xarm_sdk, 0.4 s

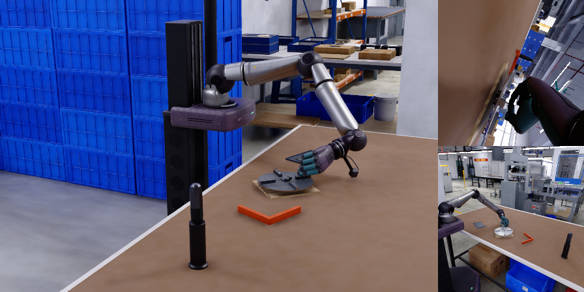R 468 -265 48, -90 -25 -35, 26 -97 1, 0, tips 18 39 106, 19 52 108, 7 43 71, -10 40 63, -21 40 56. Base. Camera 1054 -1987 682, -43 86 -29, 89 45 -1
arm.set_servo_cartesian([467.5, -265.3, 48.4, 178.2, 69.7, 13.4])
arm.set_gripper_position(0)
arm.move_thumb(17.6, 39.3, 105.8)
arm.move_index(19.0, 52.3, 107.9)
arm.move_middle(6.5, 43.4, 70.8)
arm.move_ring(-10.0, 40.2, 62.6)
arm.move_little(-21.4, 39.7, 56.4)
base.move(0.0, 0.0, 0.0)

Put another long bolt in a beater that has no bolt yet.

arm.set_servo_cartesian([467.7, -263.0, 44.3, 178.3, 69.7, 13.4])
arm.set_gripper_position(1)
arm.move_thumb(17.7, 41.0, 104.9)
arm.move_index(19.4, 50.5, 107.6)
arm.move_middle(6.4, 43.3, 71.4)
arm.move_ring(-10.1, 40.3, 62.5)
arm.move_little(-21.3, 39.7, 56.3)
base.move(0.1, -0.1, 0.0)
